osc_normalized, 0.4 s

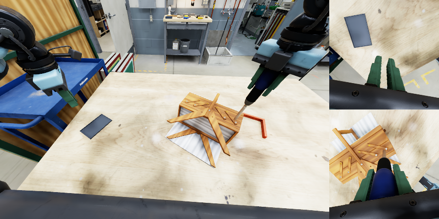R 489 -276 336, 0 -1 -100, -77 -64 0, 34. L 452 336 283, 0 0 -100, -77 -64 0, 12. Base. Head 3 48. Camera 194 3 546, 67 4 -74, 5 -100 0

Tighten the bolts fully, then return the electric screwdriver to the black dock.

[0.091, 0.155, -0.039, 0.000, 0.000, 0.000, 0.56, 0.000, 0.000, 0.000, 0.000, 0.000, 0.000, 0.79, 0.000, 0.000, 0.000, 0.000, 0.000]
